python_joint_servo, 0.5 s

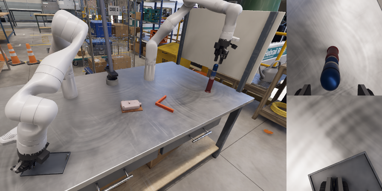R joints 5 62 37 69 -12 68 -115, 564 -537 34, -30 -28 -91, -67 74 0, 6. L joints -60 36 -43 74 24 79 138, 472 635 264, 0 0 -100, 87 -50 0, 63. Camera 1053 -381 554, -71 47 -52, 52 85 6
right.servo_j([0.094, 1.091, 0.639, 1.211, -0.205, 1.182, -2.003])
right.gripper.move(0.006)
left.servo_j([-1.046, 0.631, -0.757, 1.285, 0.425, 1.385, 2.406])
left.gripper.move(0.063)

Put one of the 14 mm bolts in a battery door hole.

right.servo_j([0.094, 1.096, 0.636, 1.216, -0.205, 1.169, -1.998])
right.gripper.move(0.000)
